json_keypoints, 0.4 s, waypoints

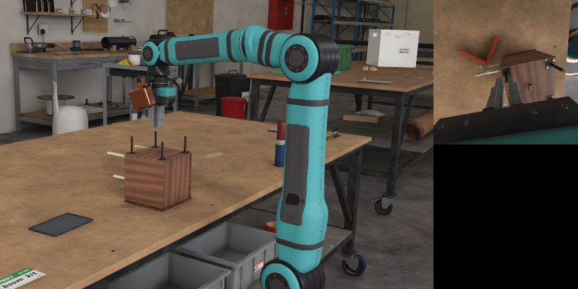R 597 -92 228, 1 -1 -100, -100 -1 -1, 12. Base. Camera -501 1337 555, 51 -83 -21, -85 -53 3
{"arm": {"points": [596.5, -91.2, 348.1, 613.3, -91.8, 228.3, 581.7, -92.0, 228.0]}, "base": [0.0, 0.0, 0.000]}

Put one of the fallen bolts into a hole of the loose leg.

{"arm": {"points": [585.9, -147.9, 317.0, 603.4, -164.5, 198.4, 575.3, -150.2, 196.4]}, "base": [0.0, 0.2, 0.000]}
